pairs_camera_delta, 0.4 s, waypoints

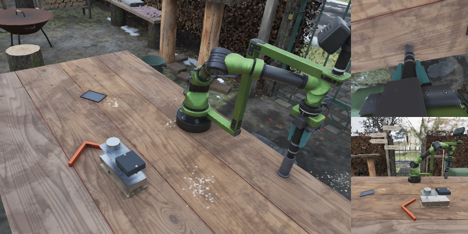R 430 81 972, -5 80 59, -60 -50 63, 33. Camera 756, 7 -82 -56

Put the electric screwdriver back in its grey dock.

position x=+4 y=+1 z=+5 rotation rx=-1.7 ry=-0.9 rz=+1.2 grip=-10
